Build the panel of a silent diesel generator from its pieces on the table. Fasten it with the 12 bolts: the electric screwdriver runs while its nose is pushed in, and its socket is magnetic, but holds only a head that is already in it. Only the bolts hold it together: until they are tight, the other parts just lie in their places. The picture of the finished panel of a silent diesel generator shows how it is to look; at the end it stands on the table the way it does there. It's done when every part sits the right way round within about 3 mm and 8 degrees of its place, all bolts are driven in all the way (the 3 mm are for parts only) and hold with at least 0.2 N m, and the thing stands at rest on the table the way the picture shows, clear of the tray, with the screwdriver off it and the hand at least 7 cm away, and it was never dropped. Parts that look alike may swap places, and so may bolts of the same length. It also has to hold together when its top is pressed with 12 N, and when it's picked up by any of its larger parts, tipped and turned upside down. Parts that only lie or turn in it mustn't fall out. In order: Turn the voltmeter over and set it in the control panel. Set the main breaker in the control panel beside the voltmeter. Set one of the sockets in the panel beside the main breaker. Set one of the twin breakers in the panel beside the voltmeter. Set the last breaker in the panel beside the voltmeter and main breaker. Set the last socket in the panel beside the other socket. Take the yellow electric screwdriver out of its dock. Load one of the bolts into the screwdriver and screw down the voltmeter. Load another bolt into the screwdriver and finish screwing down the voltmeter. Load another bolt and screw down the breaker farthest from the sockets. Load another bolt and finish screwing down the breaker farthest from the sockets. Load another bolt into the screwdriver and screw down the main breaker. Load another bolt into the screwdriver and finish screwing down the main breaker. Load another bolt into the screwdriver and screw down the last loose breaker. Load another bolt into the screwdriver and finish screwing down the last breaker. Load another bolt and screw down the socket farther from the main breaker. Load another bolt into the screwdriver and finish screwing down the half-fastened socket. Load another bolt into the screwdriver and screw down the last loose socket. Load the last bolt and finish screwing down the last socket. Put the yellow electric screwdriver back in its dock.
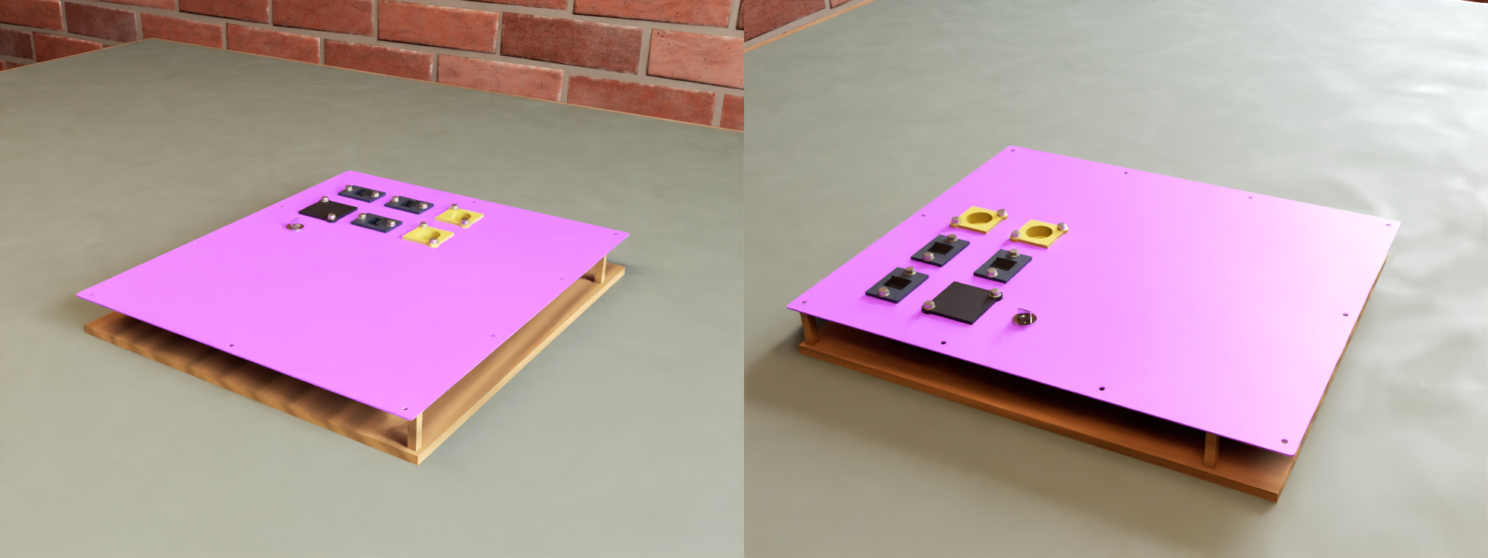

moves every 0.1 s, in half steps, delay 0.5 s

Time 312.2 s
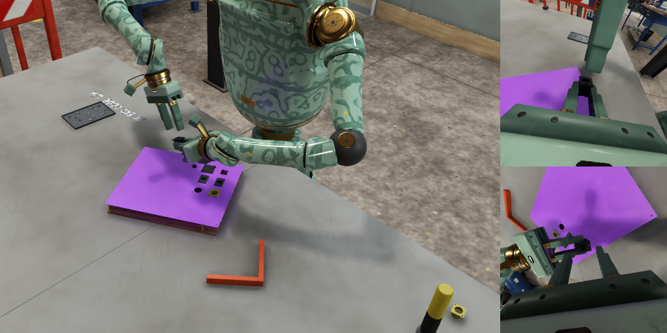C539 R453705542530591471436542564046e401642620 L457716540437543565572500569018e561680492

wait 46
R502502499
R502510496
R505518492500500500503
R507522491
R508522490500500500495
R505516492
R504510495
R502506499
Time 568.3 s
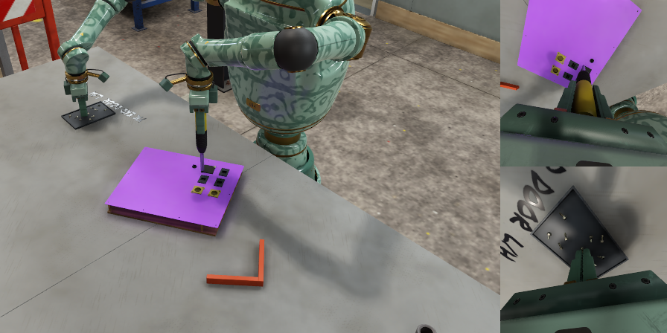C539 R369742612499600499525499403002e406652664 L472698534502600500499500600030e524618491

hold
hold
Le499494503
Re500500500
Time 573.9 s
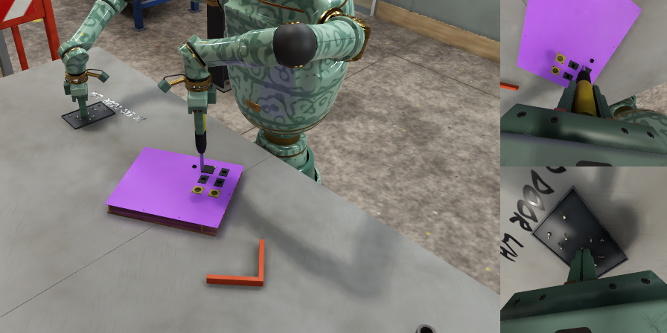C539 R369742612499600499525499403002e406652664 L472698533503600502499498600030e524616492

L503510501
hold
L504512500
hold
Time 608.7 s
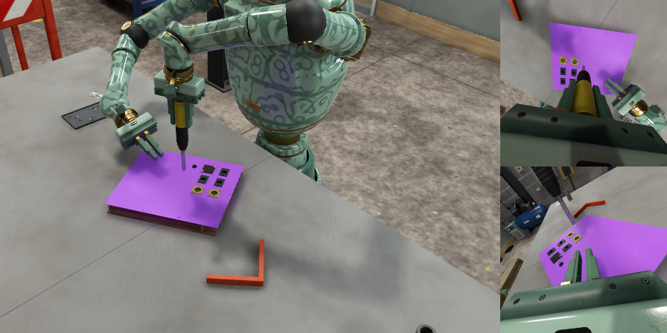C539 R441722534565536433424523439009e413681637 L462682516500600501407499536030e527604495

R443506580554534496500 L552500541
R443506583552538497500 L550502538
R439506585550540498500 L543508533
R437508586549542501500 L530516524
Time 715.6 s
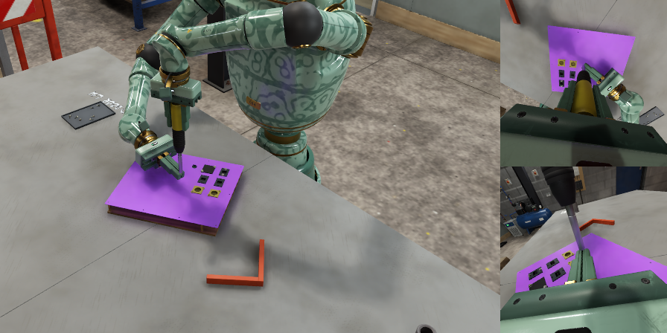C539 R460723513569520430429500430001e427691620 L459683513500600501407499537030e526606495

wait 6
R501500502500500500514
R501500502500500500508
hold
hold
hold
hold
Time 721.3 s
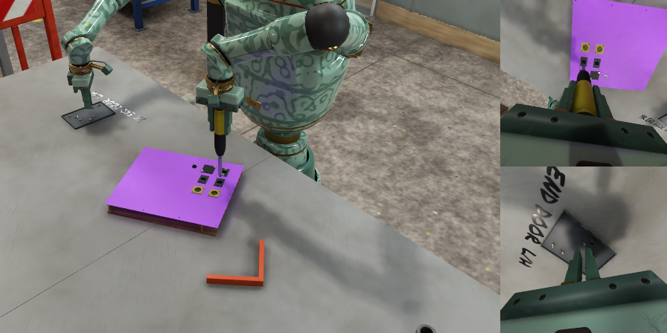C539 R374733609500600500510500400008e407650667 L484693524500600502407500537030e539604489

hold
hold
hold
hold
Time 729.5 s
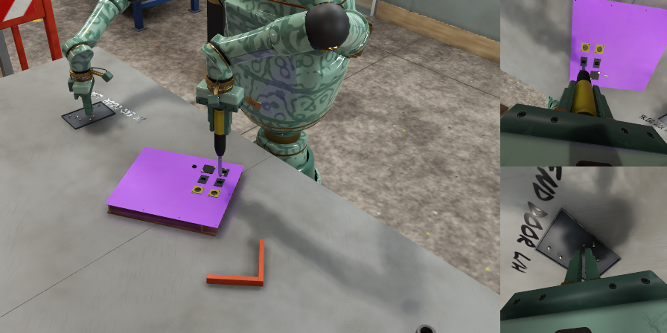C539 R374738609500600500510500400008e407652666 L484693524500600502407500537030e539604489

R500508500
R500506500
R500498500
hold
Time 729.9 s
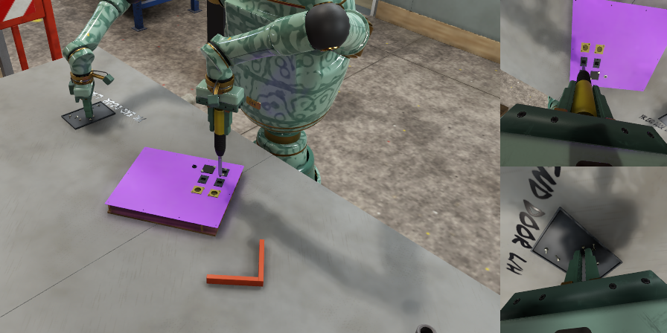C539 R374741609499600499512500401008e407654665 L484693524500600502407500537030e539604489

hold
hold
hold
R501500502
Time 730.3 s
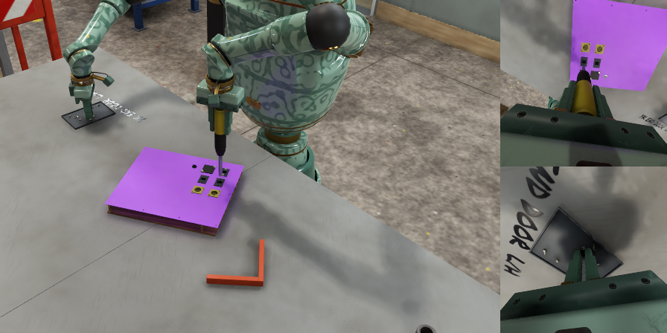C539 R374742609500600500512500401008e407654665 L484693524500600502407500537030e539604489

hold
hold
hold
hold
hold
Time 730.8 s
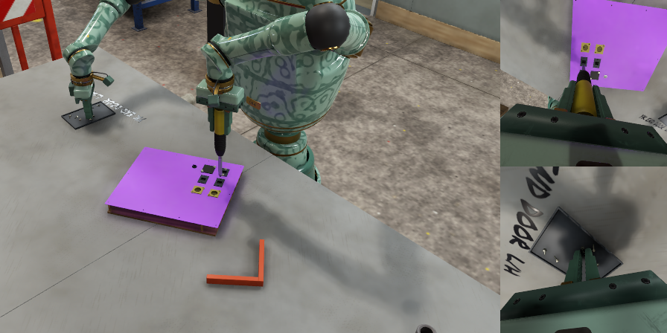C539 R374742609500600500512500401008e407654665 L484693524500600502407500537030e539604489

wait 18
R502498499
R502500496
hold
hold
R500500500500500500492
hold
hold
hold
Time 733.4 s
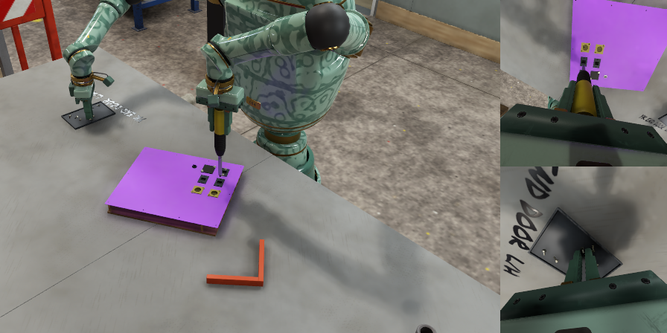C539 R374742609500600500512500401008e407654665 L484693524500600502407500537030e539604489

hold
hold
hold
hold
hold
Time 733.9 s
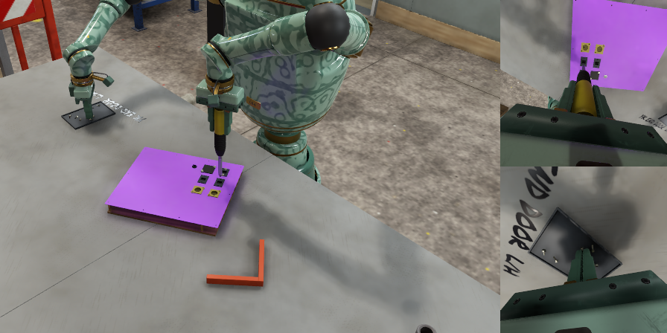C539 R374742609500600500512500401002e407654664 L484693524500600502407500537030e539604489

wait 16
L501500502
L502504503
L505506504
L504508502
L501508502
L501506502
L501506502
L501506502
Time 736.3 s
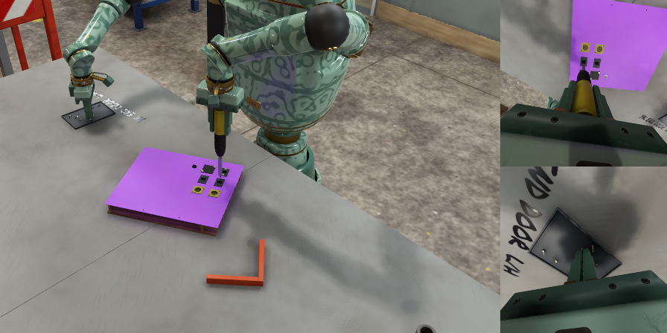C539 R374742609500600500512500401002e407654664 L484694524500600502407500537030e538605489

L500506500
L500504500
L501498502
hold
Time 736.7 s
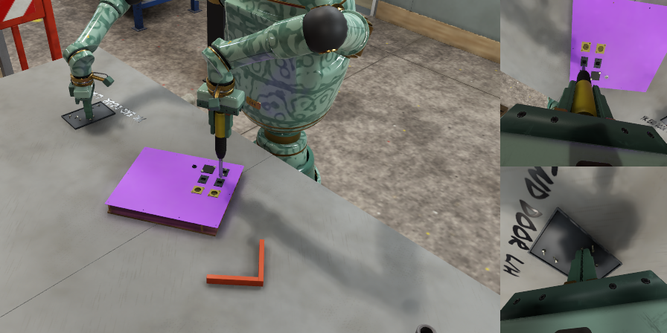C539 R374742609500600500512500401002e407654664 L485696525500600502407500537030e538606489

hold
hold
hold
hold
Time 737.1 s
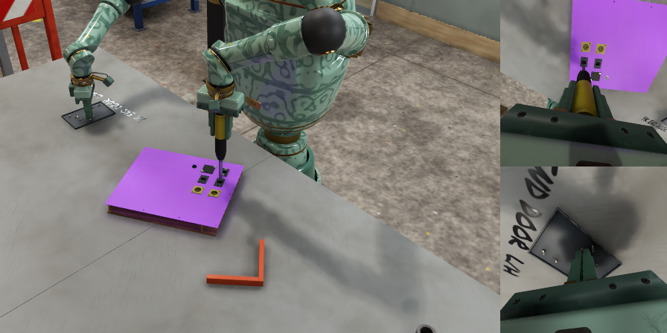C539 R374742609500600500512500401002e407654664 L485697525500600502407500537030e537606489

hold
hold
hold
hold
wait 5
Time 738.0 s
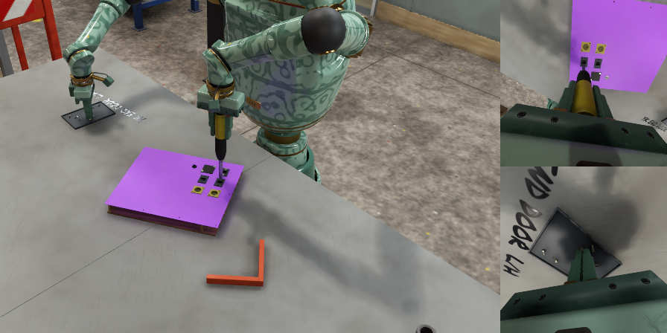C539 R374742609500600500512500401002e407654664 L485697525500600501407500537030e537606489

L500500500
L500504500
L501508502
L501508502
L501508502
hold
L500508500
L500508500
L503508501
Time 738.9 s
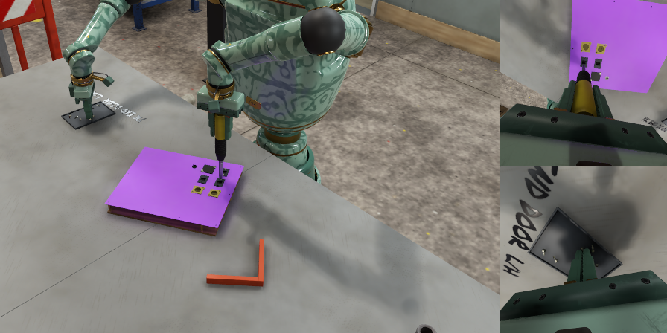C539 R374742609500600500512500401002e407654664 L485698525500600501407500537030e537607489

L503510501
hold
hold
L500510500
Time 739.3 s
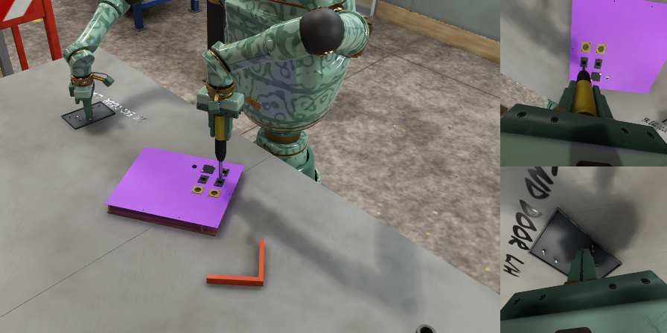C539 R374742609500600500512500401002e407654664 L485698525501600501407500537030e536607489

hold
hold
hold
L503510501
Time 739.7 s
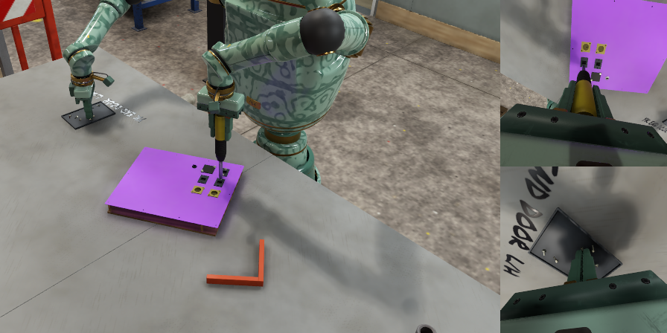C539 R374742609500600500512500401002e407654664 L485698525500600501407500537030e536607489

hold
L500510500
L500510500
hold
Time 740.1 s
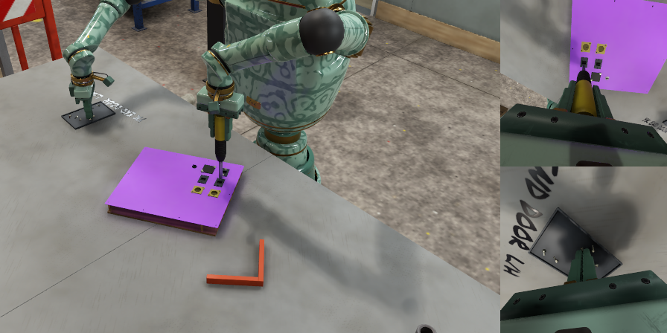C539 R374742609500600500512500401002e407654664 L485699525501600501407500537030e536607489

hold
hold
L502512499
hold
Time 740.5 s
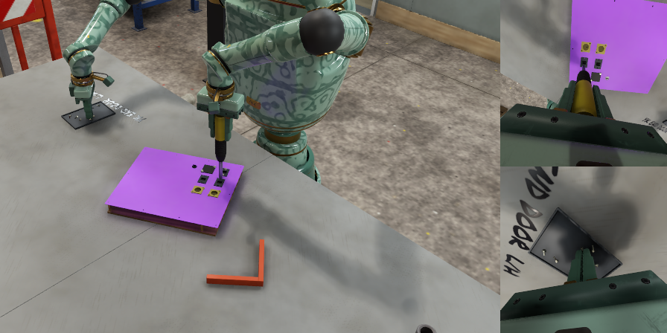C539 R374742609500600500512500401002e407654664 L485699525501600501407500537030e536607489

L501510502
hold
hold
L502510499
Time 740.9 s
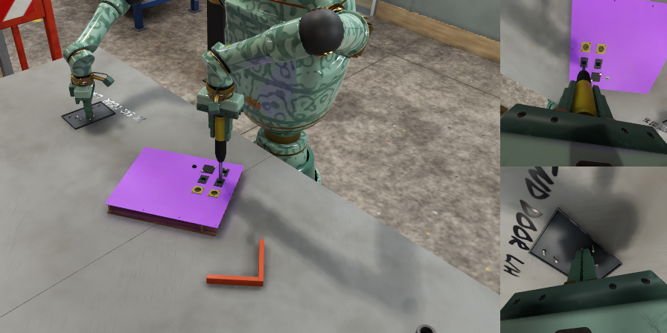C539 R374742609500600500512500401002e407654664 L485699525500600501407500537030e536607489

hold
hold
L501510502
hold
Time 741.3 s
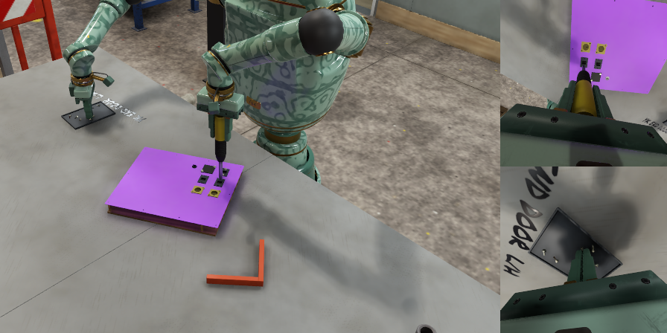C539 R374742609500600500512500401002e407654664 L485699525501600501407500537030e536607489

L500512500
hold
L502510499
hold
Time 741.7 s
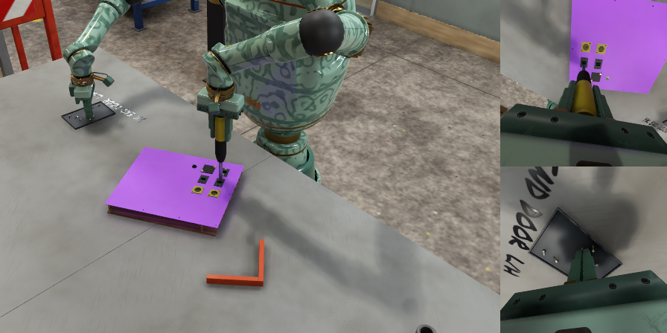C539 R374742609500600500512500401002e407654664 L485699525500600501407500537030e536607488

hold
hold
hold
L501512502
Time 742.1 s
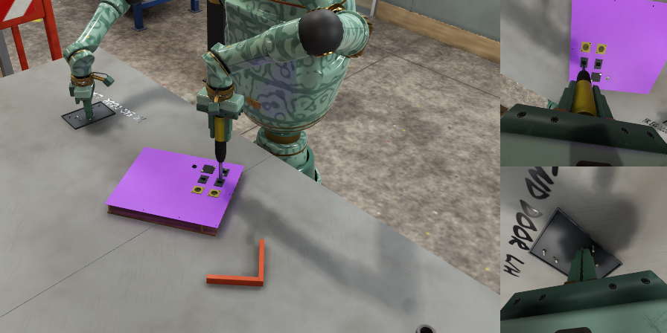C539 R374742609499600500512500401002e407654664 L485699525501600501407500537030e536607489

hold
hold
hold
hold
Le492486510
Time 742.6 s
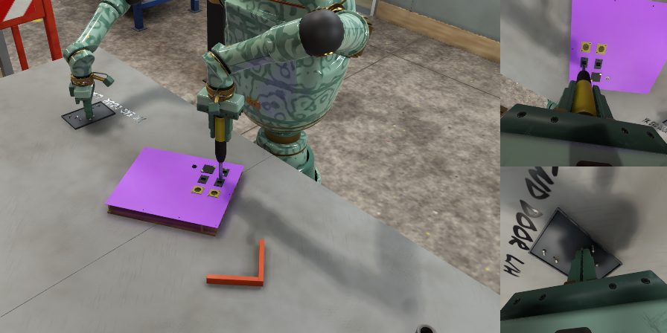C539 R374742609500600500512500401002e407654664 L485699525500600501407500537030e536607488

hold
hold
hold
hold
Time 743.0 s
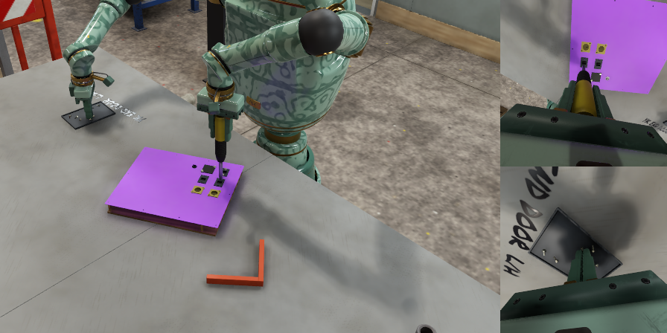C539 R374742609500600500512500401002e407654664 L485699525500600501407500537030e536607489

hold
hold
hold
hold
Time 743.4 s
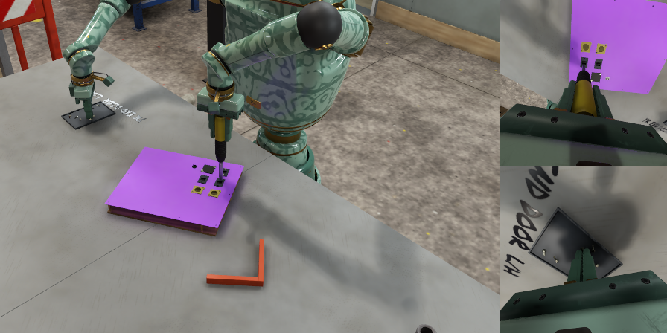C539 R374742609500600500512500401002e407654664 L485699525500600501407500537030e535605490

hold
hold
hold
hold
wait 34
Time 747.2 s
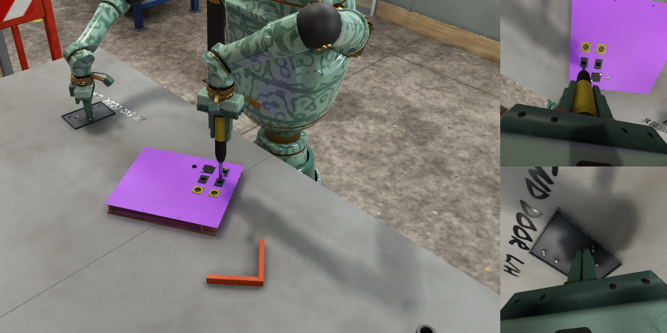C539 R374742609500600500512500401002e407654664 L485699525500600501407500537030e535605490

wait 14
R500496500 L502508499
R500486500 L500498500
R502474499 L500486500
R505460497499500498500 L499470503
R509452495498502497500 L498458504
R516452484494506494500 L493456500
R526462470492508491500 L483462491
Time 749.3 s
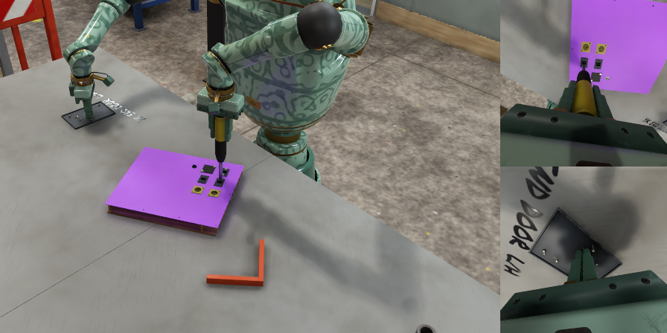C539 R374741609500600500512500401002e407654664 L485699525500600501407500537030e535605490

R543474451486514485500 L468468482
R559486435482518478500 L458472476
R565494426479520473500 L451476473500502500500
R569496421478522471500 L447480469
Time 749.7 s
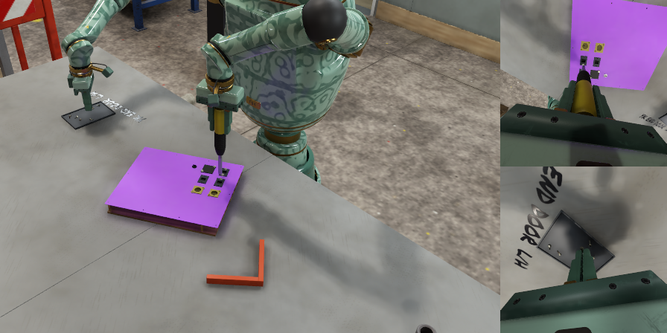C539 R375732608501600498510498401002e407651667 L484692525500600502407500537030e537601491

R571494420478522471500 L447482469
R571492420480522470500 L448482471
R572494422482520469500 L454482474499502503500
R572494422481520467500 L462484476
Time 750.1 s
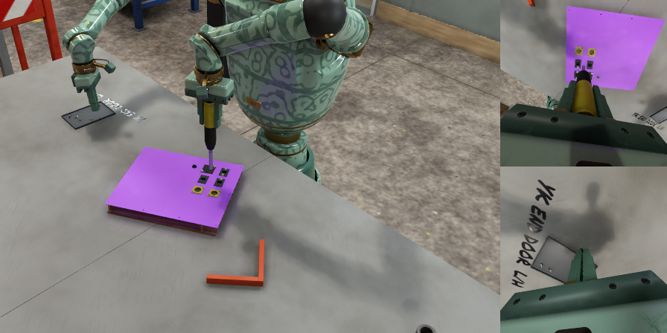C539 R385727596513598487498487401002e407650666 L477686521501600502407500537030e537599492

R571494423482520466500 L475488485
R571494423484518465500 L486492492
R568494422484518465500 L495494496
R568492422486518464500
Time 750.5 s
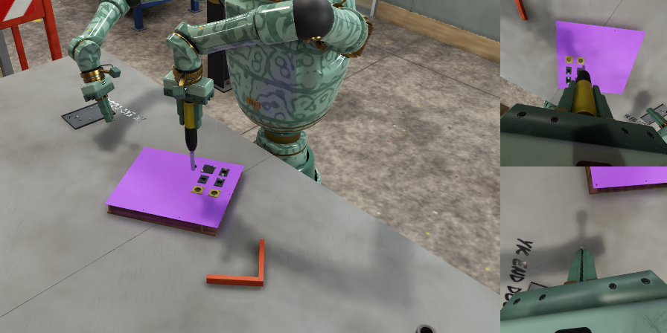C539 R400726579530590470478476406002e406655662 L465682514501600502407500538030e531602494

R569490421486516464500
R569492421486516464500
R569494421487514463500e520548455
R569494421488514461500
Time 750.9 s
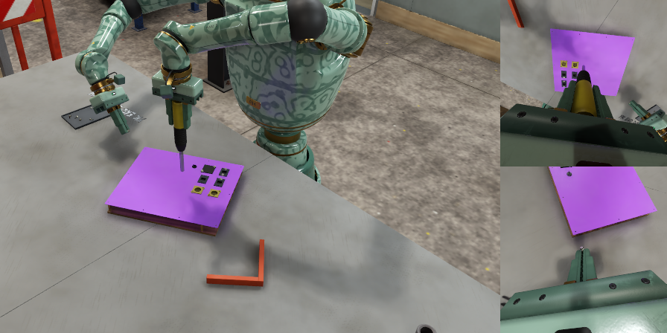C539 R415725562546576454459473413002e407663655 L460680511500600502408499538030e528603495

R569492424488512461500
R568492427489510462500
R566492431490510464500
R560494436492508467500
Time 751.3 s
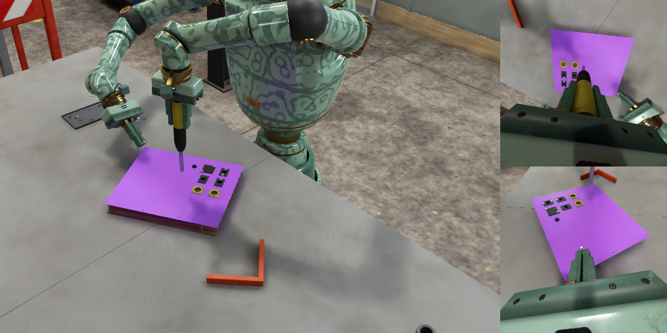C539 R428723547557559443444477420002e410673647 L460680511500600502408499538030e528603495

R552500446494504478500
R544504453496504486500
R539508460
R533510469
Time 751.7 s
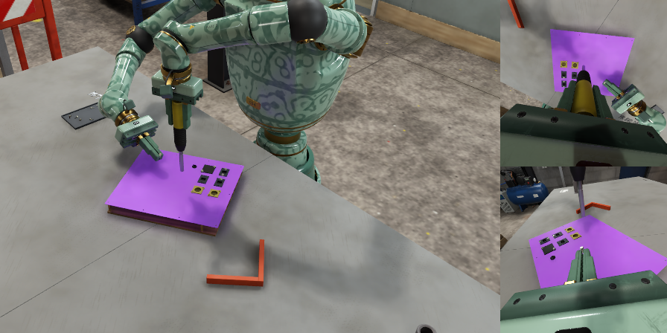C539 R445721528567534434432491427002e417684636 L460680511500600502408499538030e528603495

R522508478
R513504487
hold
hold
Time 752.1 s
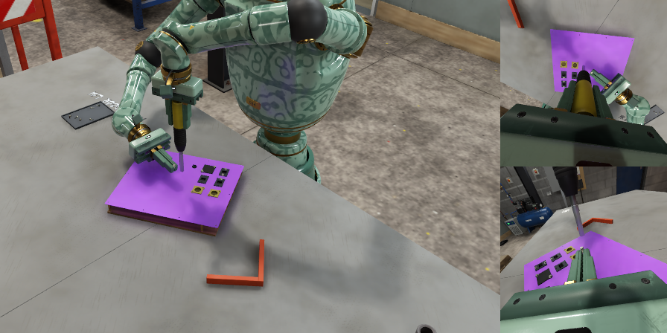C539 R455721518569521431429499429002e425692625 L460680511500600502408499538030e528603495

hold
hold
hold
hold
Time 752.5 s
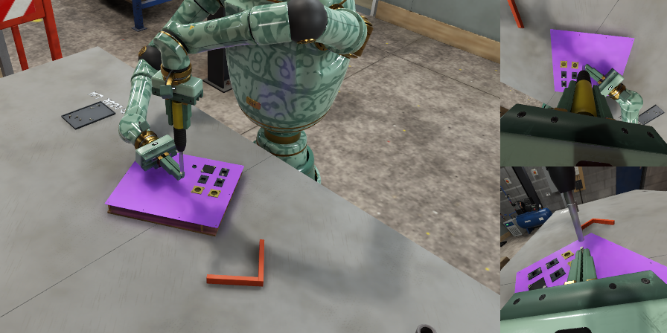C539 R460723512569521430429500430002e429693620 L460680511500600502408499538030e528603495

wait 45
L499498503
L498502508
L496504509
L496504509
L498504508
L500504504
L501504502
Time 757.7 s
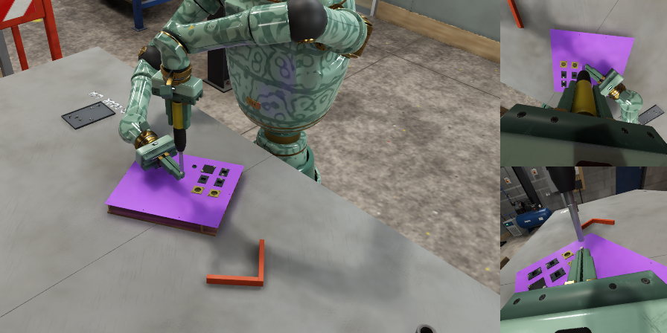C539 R460723512569521430429500430002e429693620 L460681511500600502408499538030e528603495

R502498499 L501504502
L501504502
R501498502 L501496502
hold
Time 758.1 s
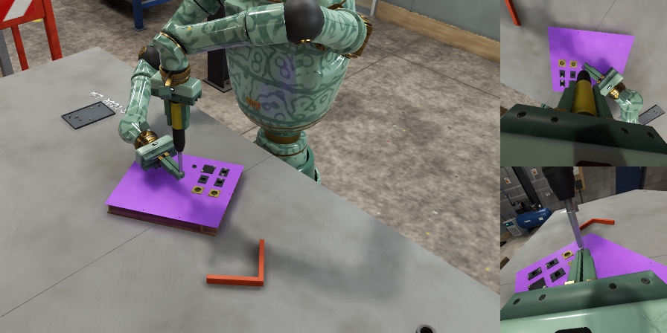C539 R460723512569521430429500430002e429693620 L459682513500600502408499538030e526604496

hold
hold
hold
hold
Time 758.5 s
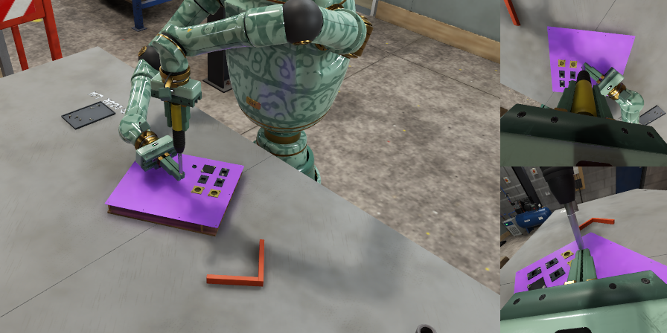C539 R460723512569521430429500430002e429693620 L459683513500600502408499538030e526604495

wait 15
L502498499
L503498498
L503500498
L503500498
L503500501
hold
L502498503
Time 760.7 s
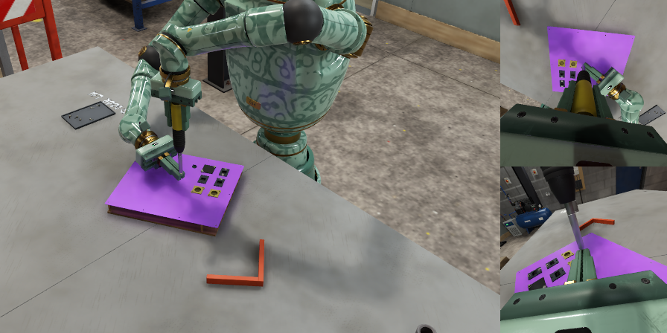C539 R460723512569521430429500430002e429693620 L459683513500600502408499538030e526604495

L499498503499500498500
hold
hold
L503500501500510500500
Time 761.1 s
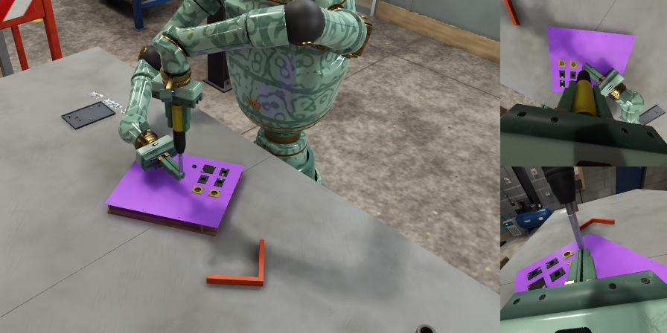C539 R460723512569521430429500430002e429693620 L459683512499600502408499538030e527605495

L503500501500526500500
L502498499500536500500
L502498499500538500500
L501498502500538500500
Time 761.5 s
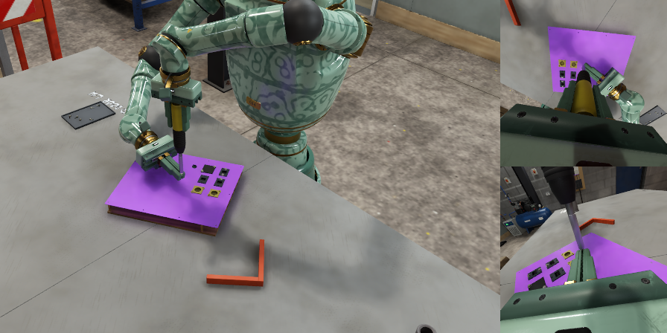C539 R460723512569521430429500430002e429693620 L459683513500600502408500538030e526605495

L501498502499538498500
L501498502499538498500
L503498501500538500500
L503498501500538500500
